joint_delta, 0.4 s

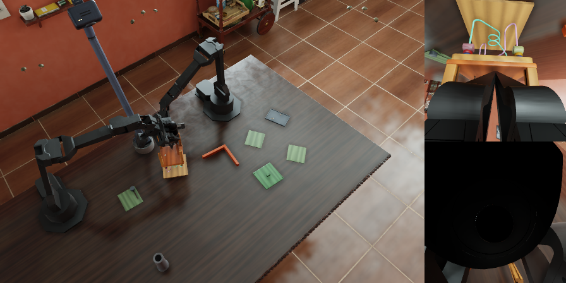R joints 75 16 73 -5 51 7, 218 79 246, 22 60 -77, 94 -35 0, 36. L joints 93 4 121 -62 50 -77, 173 69 119, 65 -37 -66, 51 86 1, 0. Camera 941 -272 1317, -46 34 -82, 63 77 -3

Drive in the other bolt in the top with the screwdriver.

R500504469504524499496
